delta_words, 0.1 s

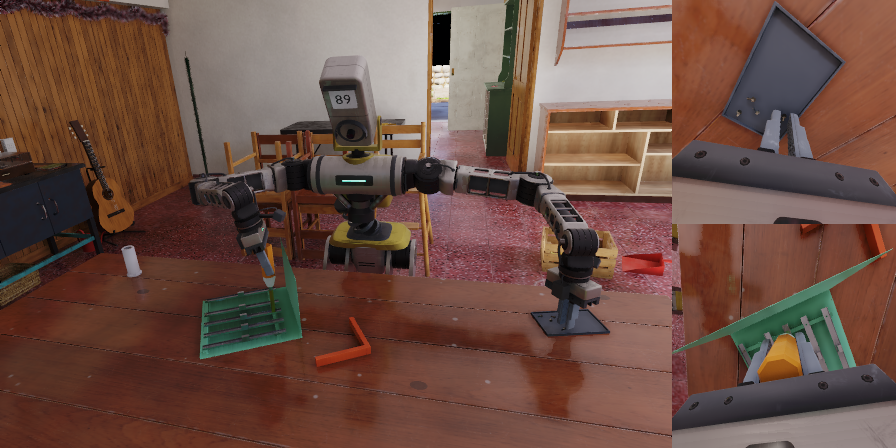R -208 510 1005, 26 96 1, 6 -1 -100, 33. L 515 630 867, -1 100 0, 35 1 -94, 12. Base. Camera 1417, -2 37 93, 100 6 0

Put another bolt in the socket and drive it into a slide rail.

R down 1 tipaway 0 close 10 L right 1 down 3 away 1
